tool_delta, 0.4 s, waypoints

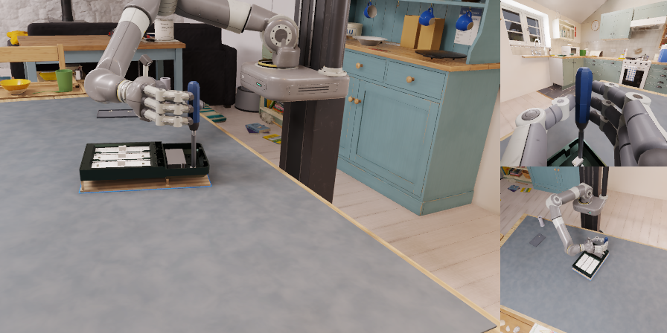R -132 291 1095, 88 3 -47, -47 1 -88, 21, tips 0 -24 176, 30 20 178, 0 20 178, -30 20 177. Base. Camera 490, 2 37 93, 100 -5 0

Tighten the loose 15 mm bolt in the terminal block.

R499500500500500500485t500519493i500490497m500486495r500489496 B500500500
